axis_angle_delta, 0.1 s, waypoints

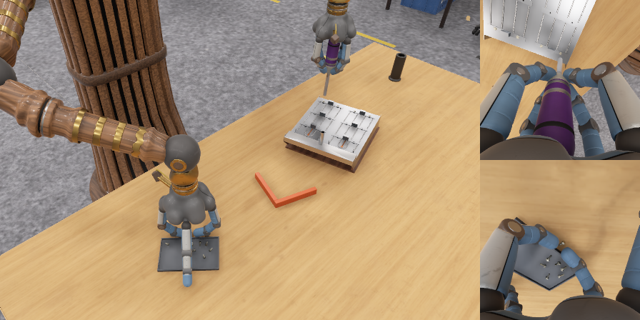R 699 -297 763, 0 0 -100, 66 75 -1, 13, tips 0 -16 163, 145 0 158, 0 16 163, -146 0 158. L 600 368 950, 3 -1 -100, -15 -99 0, 19, tips 0 20 177, 22 0 177, 1 -19 177, -17 0 177. Base. Camera 1260 -660 1630, -53 51 -68, 69 72 0

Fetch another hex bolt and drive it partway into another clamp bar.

right position: 0.0 -0.1 0.1; gripper: 1.3; thumb: 0.0 0.1 -0.1; index: 0.1 0.0 -0.1; middle: 0.0 0.0 -0.1; ring: 0.0 0.0 0.0
left position: 0.1 0.0 0.1; rotation: 0.08 0.98 -0.17 0.6; gripper: 0.4; thumb: 0.3 -1.9 -1.1; index: -3.2 0.3 -2.1; middle: 0.3 2.3 -1.4; ring: 1.9 -0.1 -1.1
base: 0.0 0.0 0.0
